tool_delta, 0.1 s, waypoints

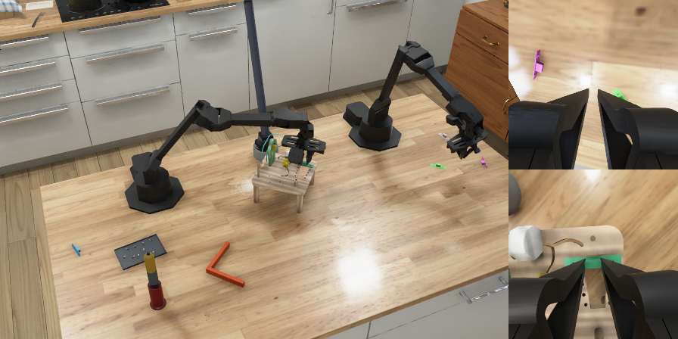R 163 1191 1521, 8 99 15, 94 -2 -35, 17. L 760 1234 1605, 8 96 26, -91 17 -37, 10. Camera 1310, -1 63 78, 100 1 0

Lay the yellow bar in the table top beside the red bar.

R500500500500500499495 L526446514515502526501
